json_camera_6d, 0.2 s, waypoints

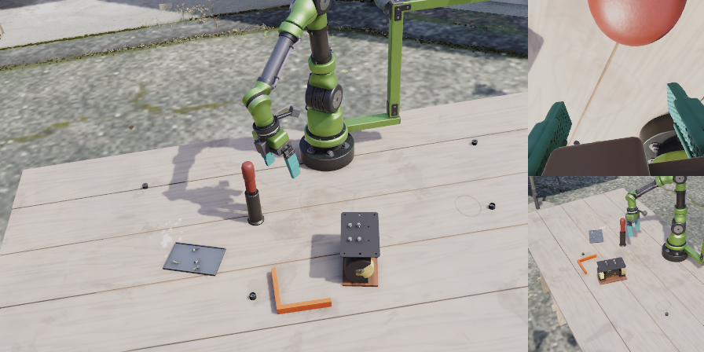R 49 -27 1680, 31 72 62, -64 -33 70, 94. Camera 1210, -11 -76 -64
{"arm": {"position": [0.049, -0.027, 1.680], "rotation": [-0.708, 0.606, -0.362, -0.637, -0.327, 0.698], "gripper": 0.094}}

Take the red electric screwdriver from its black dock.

{"arm": {"position": [0.004, -0.034, 1.687], "rotation": [-0.640, 0.543, -0.544, -0.761, -0.346, 0.549], "gripper": 0.094}}
